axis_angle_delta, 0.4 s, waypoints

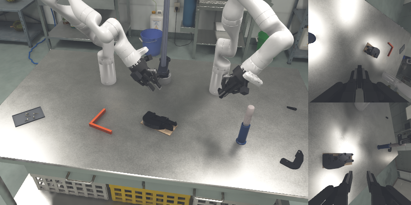R 410 7 255, 0 59 -81, 32 77 55, 34. L 404 317 250, -1 -54 -84, 17 -83 53, 8. Camera 1390 157 978, -76 -12 -64, -15 99 0

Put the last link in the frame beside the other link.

right position: -0.5 5.6 -1.6; rotation: 0.46 -0.57 0.69 13.9
left position: 2.4 -8.9 -4.5; rotation: -0.80 -0.41 -0.43 10.4; gripper: 0.0
